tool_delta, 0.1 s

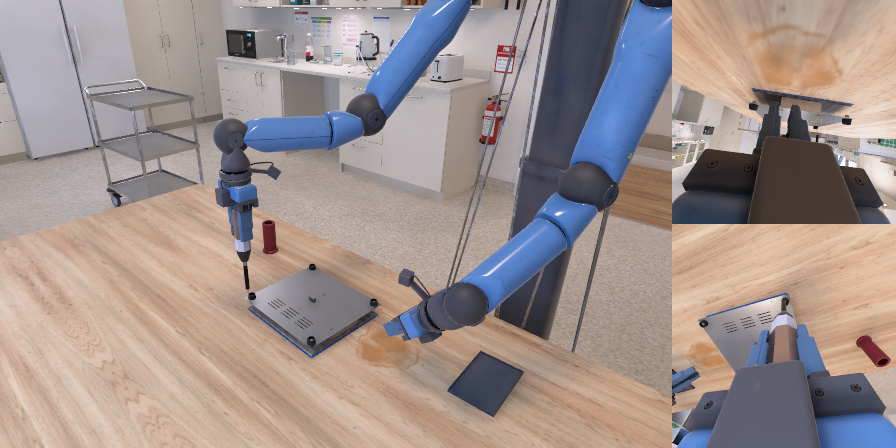R -217 473 926, 0 100 -1, -62 1 78, 33. L 125 626 778, -45 68 57, -78 1 -63, 14. Base. Camera 694, 0 44 90, 100 0 0

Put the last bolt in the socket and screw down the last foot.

R492501501500500500490 L500500500 B500500500
